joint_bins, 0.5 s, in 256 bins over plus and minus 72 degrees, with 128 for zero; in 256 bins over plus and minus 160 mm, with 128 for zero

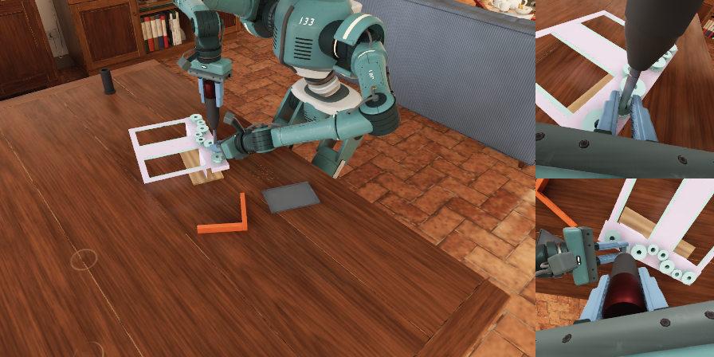R joints 109 3 -96 73 -71 90 47, 467 51 1010, 0 0 -100, 39 -92 0, 38. L joints 82 50 -108 103 -36 23 -76, 465 56 856, 15 -86 -49, -98 -18 0, 17. Torso joints 335. Base. Camera 1015 897 1554, -52 -57 -64, -75 66 2

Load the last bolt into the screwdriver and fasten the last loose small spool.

128 127 128 127 128 128 128 64 128 128 128 128 128 128 128 38 128 128 128 128
